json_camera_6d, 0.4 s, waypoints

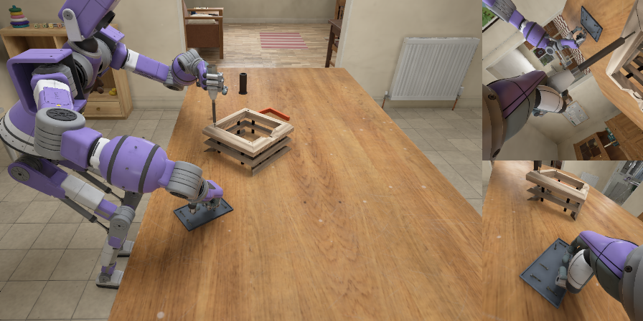R -114 137 891, -23 73 64, 65 -38 66, 3, tips 17 34 107, 18 60 108, 6 44 74, -10 40 66. L -33 -245 1024, 95 22 -22, 30 -57 77, 0, tips 36 -65 102, 20 -37 69, 6 -36 68, -10 -32 64. Base. Camera 638, 1 -83 -56
{"right": {"position": [-0.114, 0.137, 0.891], "rotation": [-0.726, -0.572, 0.382, 0.646, -0.378, 0.663], "gripper": 0.003, "thumb": [0.017, 0.034, 0.107], "index": [0.018, 0.060, 0.108], "middle": [0.006, 0.044, 0.074], "ring": [-0.010, 0.040, 0.066]}, "left": {"position": [-0.033, -0.245, 1.024], "rotation": [-0.046, 0.793, 0.607, 0.304, -0.568, 0.765], "gripper": 0.000, "thumb": [0.036, -0.065, 0.102], "index": [0.020, -0.037, 0.069], "middle": [0.006, -0.036, 0.068], "ring": [-0.010, -0.032, 0.064]}, "base": [0.000, 0.000, 0.000]}

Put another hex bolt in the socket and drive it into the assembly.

{"right": {"position": [-0.114, 0.137, 0.891], "rotation": [-0.727, -0.572, 0.381, 0.646, -0.380, 0.662], "gripper": 0.003, "thumb": [0.018, 0.033, 0.107], "index": [0.018, 0.060, 0.108], "middle": [0.006, 0.044, 0.075], "ring": [-0.010, 0.040, 0.066]}, "left": {"position": [-0.034, -0.237, 1.029], "rotation": [-0.051, 0.792, 0.608, 0.304, -0.567, 0.765], "gripper": 0.000, "thumb": [0.033, -0.070, 0.099], "index": [0.022, -0.044, 0.056], "middle": [0.006, -0.046, 0.057], "ring": [-0.010, -0.043, 0.052]}, "base": [0.000, 0.000, 0.000]}
